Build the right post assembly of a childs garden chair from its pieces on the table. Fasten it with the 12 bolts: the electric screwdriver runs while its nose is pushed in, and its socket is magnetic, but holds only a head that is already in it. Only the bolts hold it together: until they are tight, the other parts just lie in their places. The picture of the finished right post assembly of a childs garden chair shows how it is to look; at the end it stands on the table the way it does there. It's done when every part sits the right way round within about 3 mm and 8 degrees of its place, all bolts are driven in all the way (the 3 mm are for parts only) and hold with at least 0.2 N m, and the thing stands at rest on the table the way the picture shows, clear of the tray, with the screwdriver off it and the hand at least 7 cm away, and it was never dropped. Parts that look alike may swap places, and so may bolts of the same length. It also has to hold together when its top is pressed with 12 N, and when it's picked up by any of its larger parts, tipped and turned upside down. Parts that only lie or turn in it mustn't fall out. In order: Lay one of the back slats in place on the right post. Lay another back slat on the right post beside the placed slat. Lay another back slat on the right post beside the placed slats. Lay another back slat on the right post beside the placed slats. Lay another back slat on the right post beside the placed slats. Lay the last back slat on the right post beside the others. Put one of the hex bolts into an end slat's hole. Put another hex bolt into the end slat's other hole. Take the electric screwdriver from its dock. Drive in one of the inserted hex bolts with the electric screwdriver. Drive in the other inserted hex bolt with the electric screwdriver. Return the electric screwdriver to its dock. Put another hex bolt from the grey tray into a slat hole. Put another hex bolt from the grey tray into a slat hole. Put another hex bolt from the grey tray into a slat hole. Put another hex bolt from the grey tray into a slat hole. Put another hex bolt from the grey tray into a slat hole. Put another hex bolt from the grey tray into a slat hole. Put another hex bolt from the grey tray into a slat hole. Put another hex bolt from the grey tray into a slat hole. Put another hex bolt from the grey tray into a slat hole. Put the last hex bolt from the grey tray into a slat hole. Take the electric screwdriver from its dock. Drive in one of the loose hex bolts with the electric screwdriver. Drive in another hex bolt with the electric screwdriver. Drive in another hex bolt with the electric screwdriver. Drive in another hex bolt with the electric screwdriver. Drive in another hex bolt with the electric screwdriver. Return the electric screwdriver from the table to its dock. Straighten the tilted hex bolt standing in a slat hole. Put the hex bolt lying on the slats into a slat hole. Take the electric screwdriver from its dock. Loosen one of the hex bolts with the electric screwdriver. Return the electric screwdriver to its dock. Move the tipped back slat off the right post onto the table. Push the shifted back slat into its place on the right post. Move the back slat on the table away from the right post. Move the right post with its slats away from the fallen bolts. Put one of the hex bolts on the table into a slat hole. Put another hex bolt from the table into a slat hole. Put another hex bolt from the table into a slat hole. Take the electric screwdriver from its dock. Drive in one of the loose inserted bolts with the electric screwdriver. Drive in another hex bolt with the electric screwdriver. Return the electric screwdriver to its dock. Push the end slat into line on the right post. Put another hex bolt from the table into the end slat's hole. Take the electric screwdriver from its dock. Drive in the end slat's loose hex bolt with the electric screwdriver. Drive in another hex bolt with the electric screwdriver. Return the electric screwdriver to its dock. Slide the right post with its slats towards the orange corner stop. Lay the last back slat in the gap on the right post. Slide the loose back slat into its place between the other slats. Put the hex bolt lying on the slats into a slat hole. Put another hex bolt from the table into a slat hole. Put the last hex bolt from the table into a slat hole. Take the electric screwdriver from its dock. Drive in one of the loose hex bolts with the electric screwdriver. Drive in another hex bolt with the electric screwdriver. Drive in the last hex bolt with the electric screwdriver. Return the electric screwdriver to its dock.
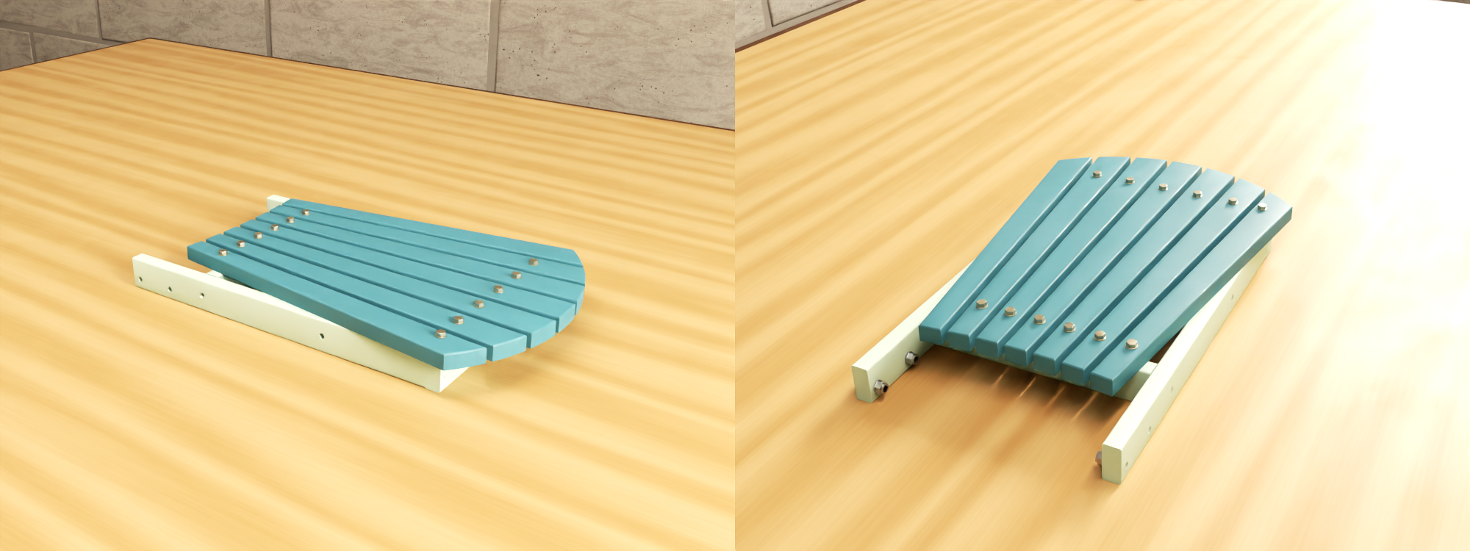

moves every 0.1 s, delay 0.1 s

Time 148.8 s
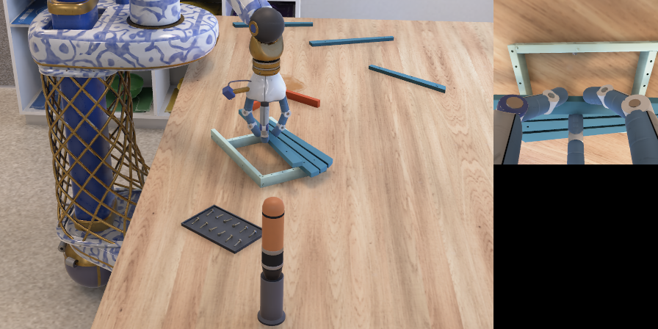C529 R511707660500600499508501600023t500481646i516509645m481511647e467618724

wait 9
R500506500
R500515500
R500520500
R501520500
R501516500
R500512500m504496498
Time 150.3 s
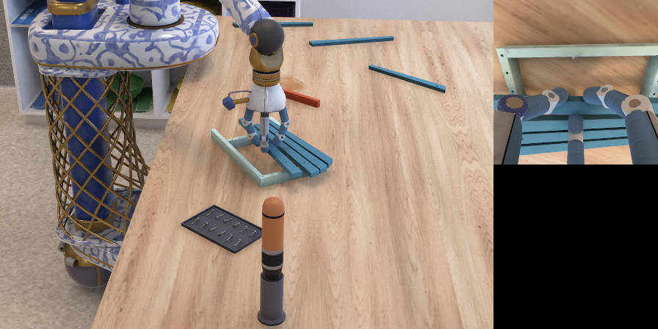C529 R511714660500600499508501600023t500481646i516509645m481511647e468622723

R500506500
R500502500
Rt500502499i498499499m505498498
Rm504499499
hold
hold
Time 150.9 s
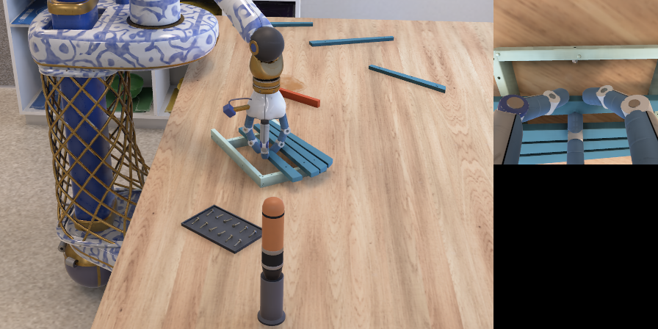C529 R511718660500600499508501600019t500483645i516508645m484509646e468624722

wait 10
R499500501
hold
R499501501
Ri499500500m502499499
Ri500501500m499500500
Rt500498500i501501500m499501500
